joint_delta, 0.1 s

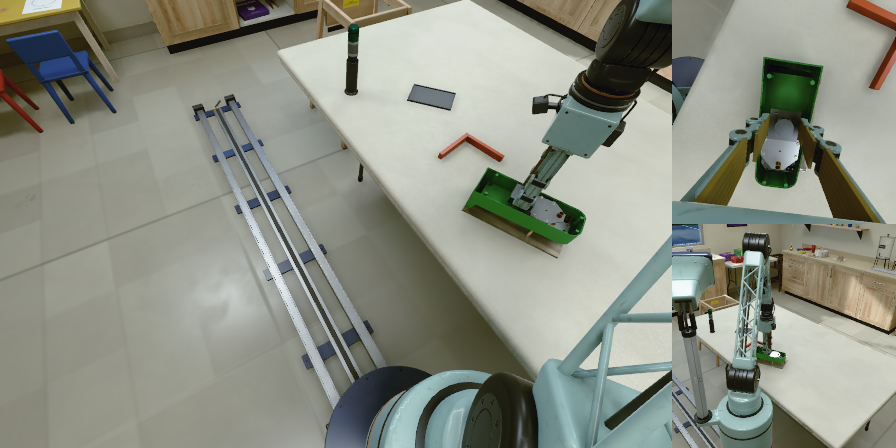R joints 21 23 132 -4 26 -74, 524 -205 110, -2 -3 -100, 84 -55 0, 49. Torso joints 7. Base. Head 2 57. Camera 50 213 664, 55 2 -84, 4 -100 0

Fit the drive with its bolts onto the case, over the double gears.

R507499501520499475490
